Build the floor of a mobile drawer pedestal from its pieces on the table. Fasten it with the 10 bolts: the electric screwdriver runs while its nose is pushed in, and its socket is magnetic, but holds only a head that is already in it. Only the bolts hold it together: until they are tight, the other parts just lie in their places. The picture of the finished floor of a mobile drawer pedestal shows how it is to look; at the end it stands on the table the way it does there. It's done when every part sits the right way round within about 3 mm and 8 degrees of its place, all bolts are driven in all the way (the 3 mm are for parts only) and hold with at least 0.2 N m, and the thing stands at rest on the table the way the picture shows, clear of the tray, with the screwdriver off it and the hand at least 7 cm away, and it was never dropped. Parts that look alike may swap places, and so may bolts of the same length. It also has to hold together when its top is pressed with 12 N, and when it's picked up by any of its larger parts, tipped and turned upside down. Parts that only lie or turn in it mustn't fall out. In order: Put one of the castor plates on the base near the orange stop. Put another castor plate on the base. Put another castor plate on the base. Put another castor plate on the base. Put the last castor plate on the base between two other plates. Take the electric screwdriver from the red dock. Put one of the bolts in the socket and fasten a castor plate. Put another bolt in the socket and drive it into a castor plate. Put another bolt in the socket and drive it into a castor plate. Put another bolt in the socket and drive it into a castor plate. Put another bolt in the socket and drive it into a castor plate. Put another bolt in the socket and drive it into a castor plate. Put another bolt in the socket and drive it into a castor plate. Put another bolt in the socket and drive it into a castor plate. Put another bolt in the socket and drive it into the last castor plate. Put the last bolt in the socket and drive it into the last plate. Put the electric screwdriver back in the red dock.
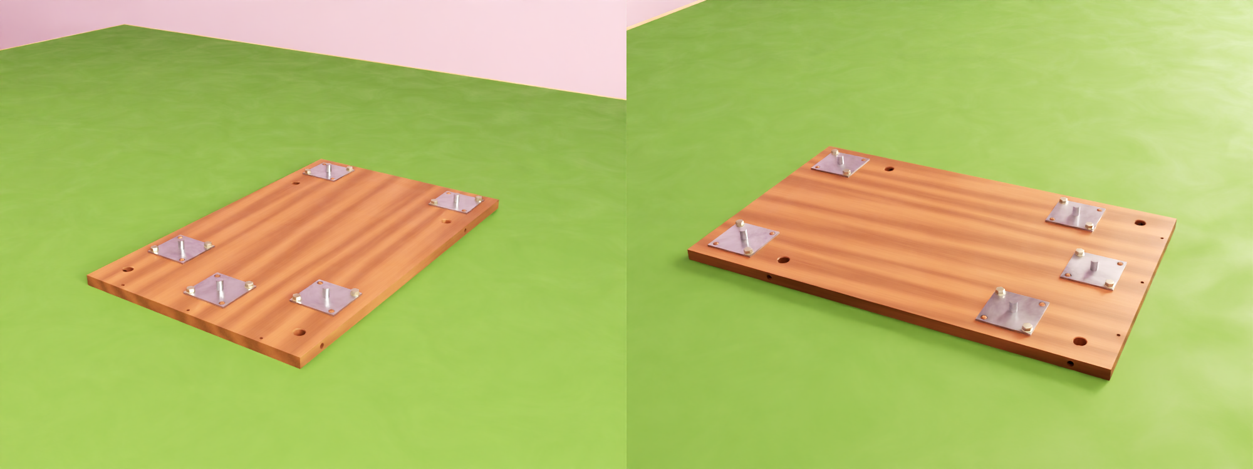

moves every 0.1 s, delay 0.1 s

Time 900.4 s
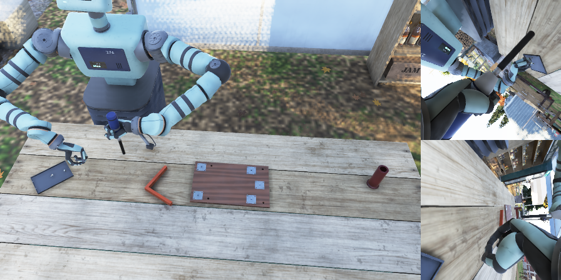C551 R365770436516586452596497527000t515533591i516543592m506537557e280723491 L402720433418505443556487418000t530445585i516470560m504472560e505686481

R515496502492509499500 Lt498492495m501491488
R514497502491509499500
R514498503491509499500
R515498504489508499500
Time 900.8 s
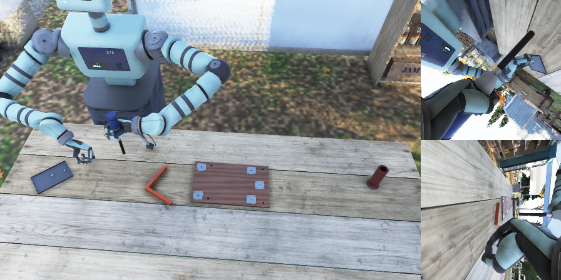C551 R372769436510580440599497513000t515533590i516543592m506537557e284730492 L402720433418505443556487418000t530445585i516470560m505472560e505686481

R517497504487507499500
R519497504486506499500i500497498
R520498503486505500500 Lm500491488
R521498503485504500500
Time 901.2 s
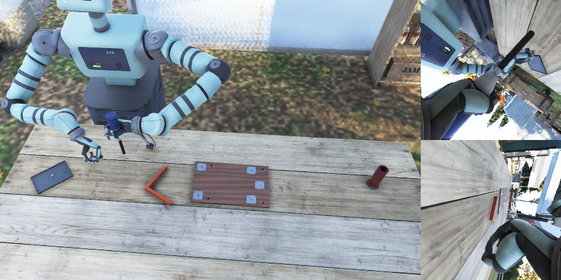C551 R379768436504568426600497503000t515533590i516543591m506537557e292743496 L402719433418505443556487418000t530445585i516470560m505472560e505686481

R523498502483503500500
R523497503483502501500 Lm499491488
R522496504483501501500
R523497503484500501500e521514507
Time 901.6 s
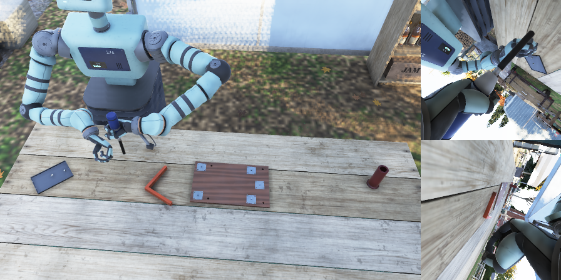C551 R389766436500549413600497498000t515533590i516542591m506536556e304755502 L402720433418505443556487418000t530445585i516470560m505472560e505686481

R524498502485500501500
R524496502487499501500
R523493503489499501500
R520492503492500500500
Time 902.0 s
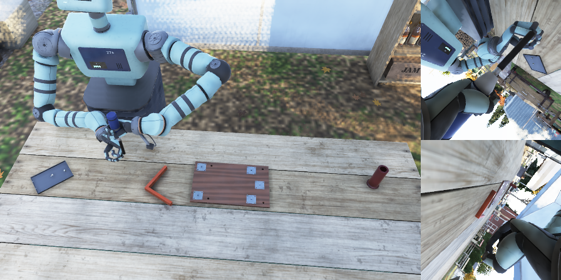C551 R400765436499528404600498499000t515533590i516542591m506536556e314760504 L402720433418505443556487418000t530445585i516470560m504472560e505687481

R516491502495500500500
R511492502497500500500
R507493502
R503495502 Lm500491488
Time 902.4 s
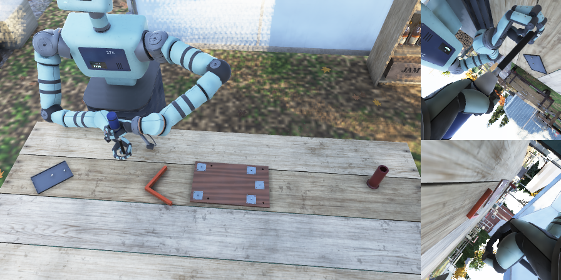C551 R408761436499519402600499499000t515533590i516542591m506536556e322762504 L403720433418505443556487418000t530445585i516470560m504472560e505687481

R500495501
R499496501
hold
hold
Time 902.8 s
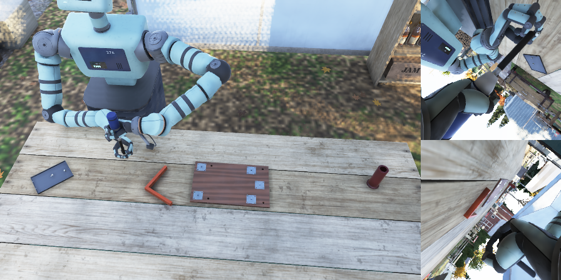C551 R409760436499519402600499499000t515533590i516542591m506536556e322762504 L403720433418505443556487418000t530445585i516470560m505472560e505687481

hold
Lm501491488
hold
Rt500501500
hold
Rm500500501 Li502493484
hold
Lm500491488
Lt498492495
Ri500499499 Lm499491488
Rm500500501
hold
Li501493484
